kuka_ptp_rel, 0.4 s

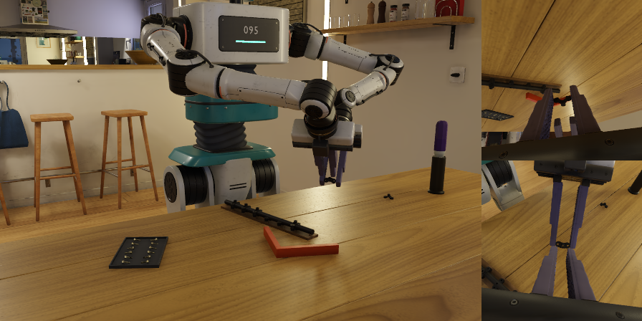R joints 70 12 -79 49 -64 87 -96, 470 15 137, -46 54 -71, 77 63 -2, 16. L joints 63 51 -98 122 -150 38 -136, 438 56 99, 45 -54 -72, 76 65 -1, 29. Torso joints 403. Base. Camera 1261 -707 379, -84 51 -20, 52 86 0

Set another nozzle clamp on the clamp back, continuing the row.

R: PTP_REL {A1 -1.10, A2 -0.44, A3 -0.33, A4 0.56, A5 -0.41, A6 -1.35, A7 0.45}
L: PTP_REL {A1 0.02, A2 -0.78, A3 0.03, A4 -0.56, A5 -0.21, A6 -0.23, A7 -0.31}
L: GRIP(1.0)
